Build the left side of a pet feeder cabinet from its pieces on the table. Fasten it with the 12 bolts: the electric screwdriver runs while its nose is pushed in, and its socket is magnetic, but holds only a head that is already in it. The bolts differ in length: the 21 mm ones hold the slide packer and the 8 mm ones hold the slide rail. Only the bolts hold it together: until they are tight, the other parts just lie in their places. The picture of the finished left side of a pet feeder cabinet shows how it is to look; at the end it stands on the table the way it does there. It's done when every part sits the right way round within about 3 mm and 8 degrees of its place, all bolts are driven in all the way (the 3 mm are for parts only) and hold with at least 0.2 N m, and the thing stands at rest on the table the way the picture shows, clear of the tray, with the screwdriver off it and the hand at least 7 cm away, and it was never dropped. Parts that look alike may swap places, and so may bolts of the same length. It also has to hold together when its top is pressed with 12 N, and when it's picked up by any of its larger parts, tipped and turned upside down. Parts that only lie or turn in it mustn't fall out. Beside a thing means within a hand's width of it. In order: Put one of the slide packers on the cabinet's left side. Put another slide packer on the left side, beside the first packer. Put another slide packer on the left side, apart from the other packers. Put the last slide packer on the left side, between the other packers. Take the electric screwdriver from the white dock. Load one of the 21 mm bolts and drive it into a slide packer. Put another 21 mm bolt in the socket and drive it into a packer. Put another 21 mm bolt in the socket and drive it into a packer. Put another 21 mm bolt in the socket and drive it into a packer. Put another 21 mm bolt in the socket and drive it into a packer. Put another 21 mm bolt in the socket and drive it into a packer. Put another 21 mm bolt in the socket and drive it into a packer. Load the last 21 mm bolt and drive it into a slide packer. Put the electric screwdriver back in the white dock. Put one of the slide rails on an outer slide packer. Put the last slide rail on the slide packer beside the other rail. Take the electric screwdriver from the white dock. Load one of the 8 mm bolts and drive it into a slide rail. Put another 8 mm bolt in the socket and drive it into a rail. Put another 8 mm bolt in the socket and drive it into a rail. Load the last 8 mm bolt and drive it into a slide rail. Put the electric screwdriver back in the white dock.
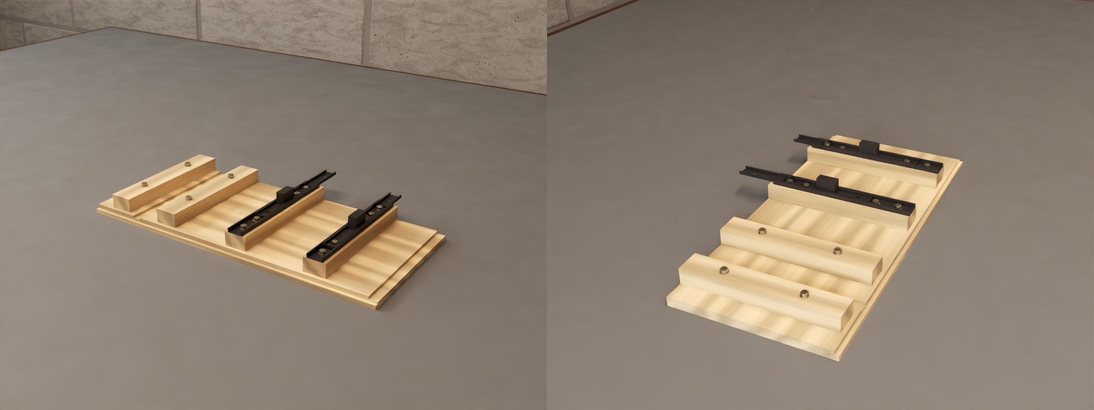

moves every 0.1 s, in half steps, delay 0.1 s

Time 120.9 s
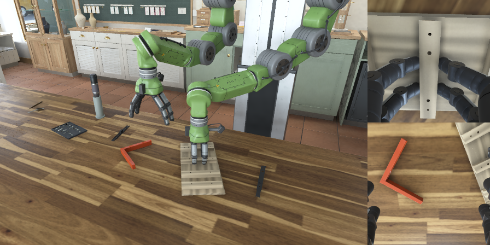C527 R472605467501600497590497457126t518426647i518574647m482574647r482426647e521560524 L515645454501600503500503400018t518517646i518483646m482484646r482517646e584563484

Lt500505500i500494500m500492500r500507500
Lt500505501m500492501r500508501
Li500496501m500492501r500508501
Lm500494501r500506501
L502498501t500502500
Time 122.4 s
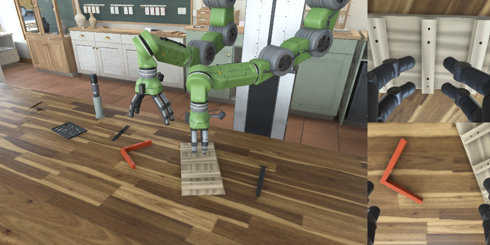C527 R472605467501600497590497457126t518426647i518574647m482574647r482426647e521560524 L515632454501600502500502400033t518525647i518476647m482475647r482525647e585560485

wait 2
L504498501
Lt500502501i500498501m500498501r500502501
Lt500513503i500487503m500487503r500512503
Lt500530504i500470504m500470504r500530504
Lt500537501i500458500m500459500r500541500
Lt500536496i500463496m500464496r500536496
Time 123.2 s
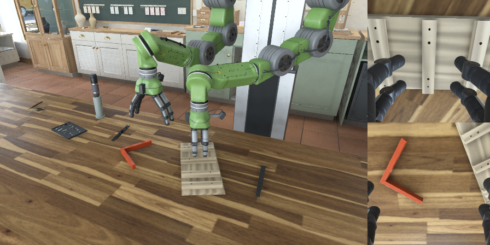C527 R472605467501600497590497457126t518426647i518574647m482574647r482426647e521560524 L515632454501600503500503400075t518546651i518456651m482455651r482545651e585560485

Lt500521496
Lt500510497r500510497
Li500497499
hold
Lm500499500
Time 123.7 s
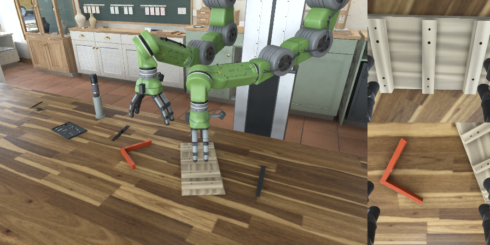C527 R472605467501600497590497457126t518426647i518574647m482574647r482426647e521560524 L515632454501600503500503400126t519574647i518426646m482427646r482574646e585560485

R502492501 L501492498500496500500t500493500i500506500m500506500r500494500
R502478501 L501480493500490500500t500494500m500506500
R503454502 L501458483500478500500t500490500i500510500m500510500r500490500
R503430502 L500436474500466500500t500490500i500511500m500510500r500489500
R503416502 L499420469500456500500t500491500i500512500m500512500r500488500
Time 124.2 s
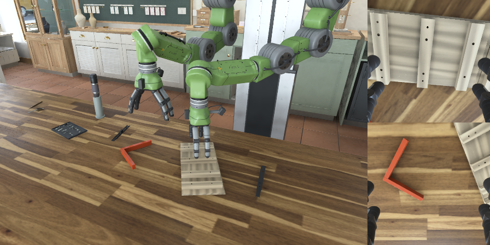C527 R472596467501600496591498458126t518426647i518574647m482574647r482426647e521555524 L515624451501600503515503401110t518563647i518437647m482437647r482563647e584556483

R503412500 L499412466500452500500t500493500i500512500m500512500r500488500
R503420500 L497410465500450500500t500495500i500512500m500512500r500488500
R503438500 L497410465500448500500t500495500i500512499m500512499r500488499
R502462501 L496408463500448500500t500494499i500512494m500512494r500488494
R502482501 L496410463500448500500t500492500i500512489m500512489r500488489
